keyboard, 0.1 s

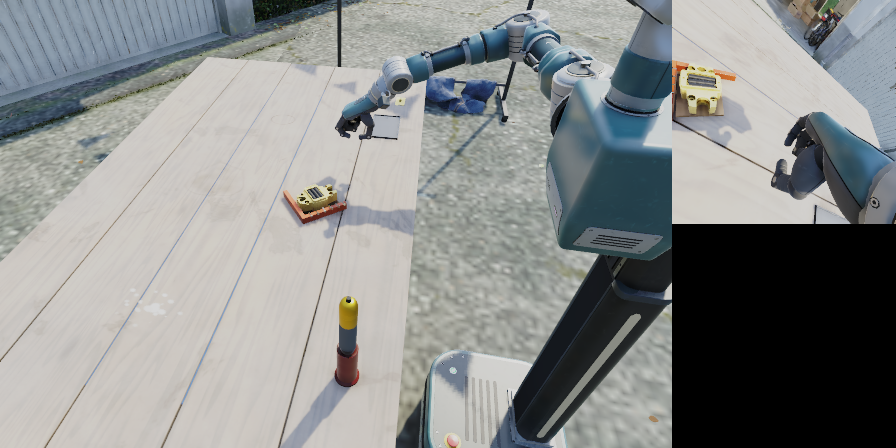R 50 676 1075, 0 100 0, -98 0 22, 11, tips 17 28 106, 17 66 107, 6 43 74, -10 40 66, -21 39 59. Base. Camera 1538, 0 69 73, 100 1 0

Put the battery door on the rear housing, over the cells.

B -6 -21 0.0
